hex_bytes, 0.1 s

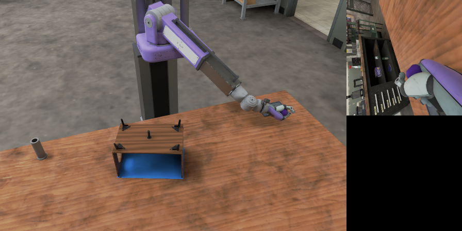R 584 932 1159, 91 -18 38, 38 74 -56, 0, tips 36 65 102, 19 31 74, 5 29 74, -8 26 69, -20 27 69. Base. Camera 1031, -2 64 77, 100 3 0

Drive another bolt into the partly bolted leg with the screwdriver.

8147FA800800800800FFF800800800800800800800800800800800800800800800800800800
